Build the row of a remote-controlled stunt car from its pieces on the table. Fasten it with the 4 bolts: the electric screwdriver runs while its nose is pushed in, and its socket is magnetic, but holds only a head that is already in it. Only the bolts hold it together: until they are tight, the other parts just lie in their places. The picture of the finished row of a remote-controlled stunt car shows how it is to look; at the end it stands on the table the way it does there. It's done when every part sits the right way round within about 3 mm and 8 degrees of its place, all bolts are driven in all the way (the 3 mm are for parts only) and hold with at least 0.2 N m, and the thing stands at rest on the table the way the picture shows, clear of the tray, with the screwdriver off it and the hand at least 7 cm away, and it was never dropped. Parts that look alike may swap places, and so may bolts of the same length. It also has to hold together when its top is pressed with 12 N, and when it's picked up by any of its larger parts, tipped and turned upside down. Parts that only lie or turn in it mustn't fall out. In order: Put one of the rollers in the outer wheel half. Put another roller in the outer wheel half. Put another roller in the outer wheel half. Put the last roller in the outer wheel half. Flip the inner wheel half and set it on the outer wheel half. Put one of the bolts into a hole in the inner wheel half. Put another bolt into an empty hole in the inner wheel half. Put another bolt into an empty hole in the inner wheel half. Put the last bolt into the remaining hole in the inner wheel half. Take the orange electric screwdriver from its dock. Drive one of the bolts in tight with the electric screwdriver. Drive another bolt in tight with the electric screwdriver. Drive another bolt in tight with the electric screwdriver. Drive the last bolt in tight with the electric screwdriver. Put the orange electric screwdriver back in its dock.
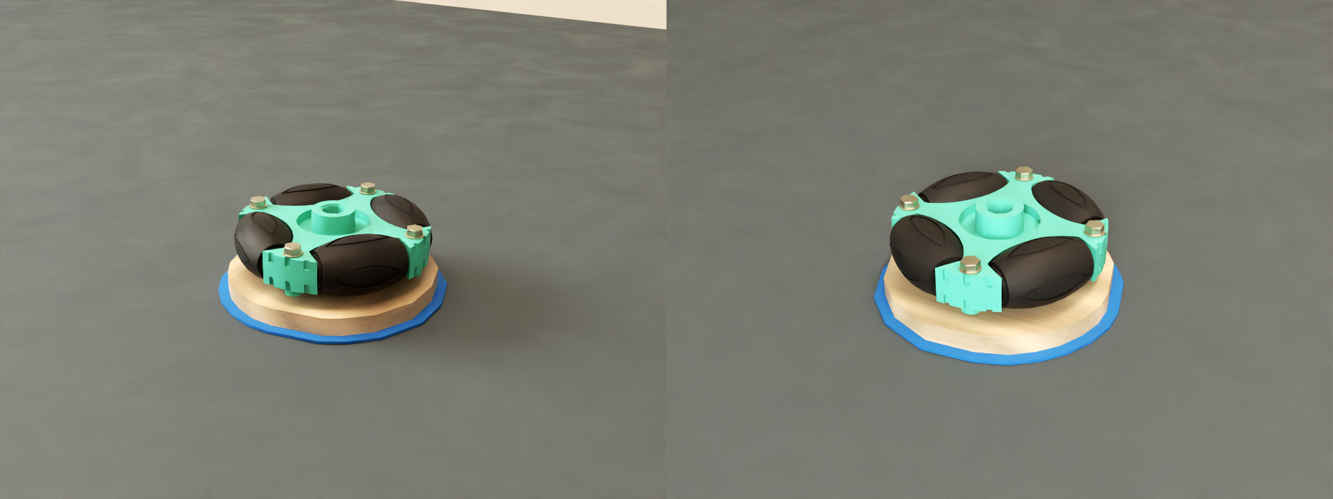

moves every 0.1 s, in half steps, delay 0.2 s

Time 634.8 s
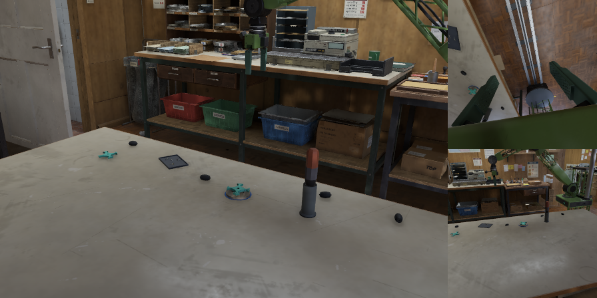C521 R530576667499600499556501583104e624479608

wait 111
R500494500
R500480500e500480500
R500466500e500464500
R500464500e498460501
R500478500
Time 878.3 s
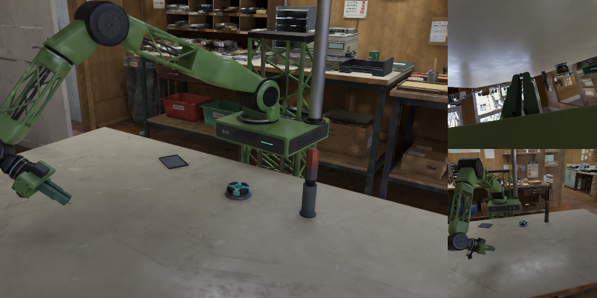C521 R398637501581558493508500600006e410522558

B501471529
B500476524
B500480520
B500485515
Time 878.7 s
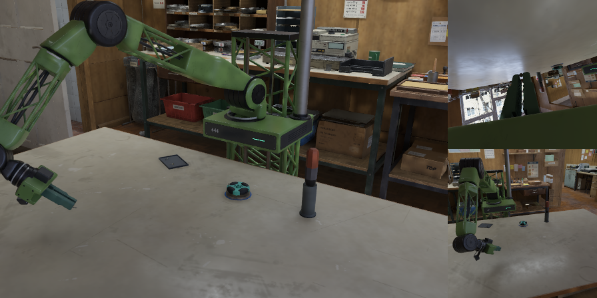C521 R404637496582558501499500600006e410522555

B500491509
B499496504
B499498503
B500494506
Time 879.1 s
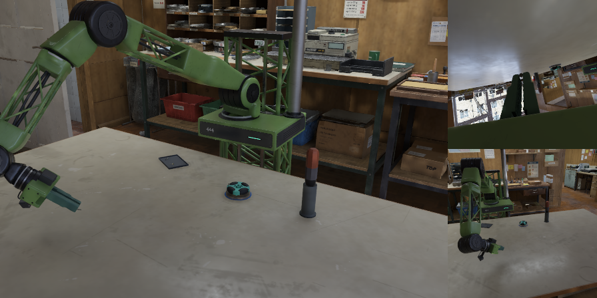C521 R407637494582558504495500600006e411522554

B500489511
B499483517
B498477522
B497472527
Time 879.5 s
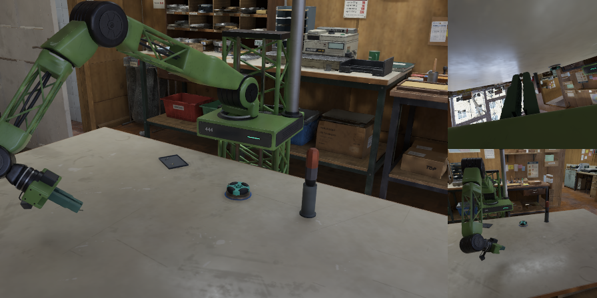C521 R409637493581558506492500600006e411522553

B496468531
B495463536
B494458540
B491454544
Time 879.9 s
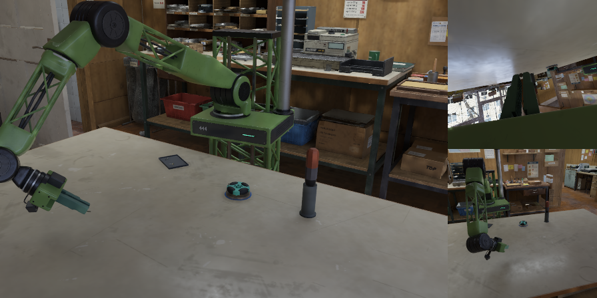C521 R416637492581558513483500599006e413522551

B488450547
B486446551
B483443554
B480440556
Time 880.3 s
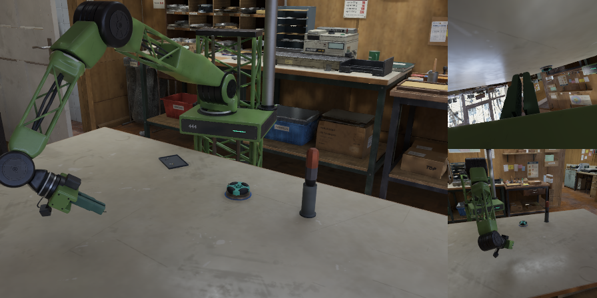C521 R427637493578558524470500595006e416522552

B476438558
B471437560
B468437561
B465438562
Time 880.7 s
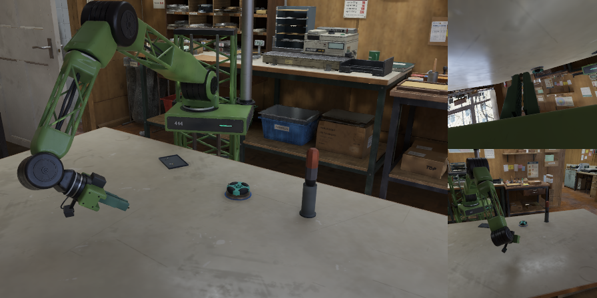C521 R441637501572558538454500589006e421522558

B462439562
B459441562
B456444562
B455447561
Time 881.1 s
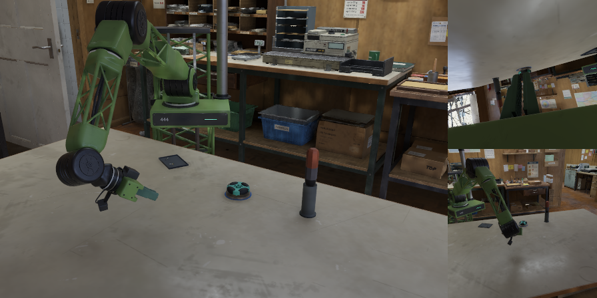C521 R458637518564558551437500578006e427522571

B454451560
B453455558
B454459555
B455463552
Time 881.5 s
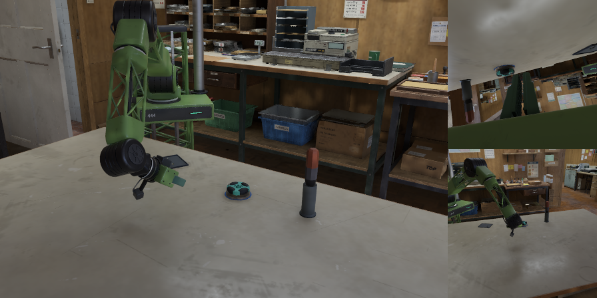C521 R474637543553558562424500565006e434522589

B456468550
B459472547
B462476543
B465480539
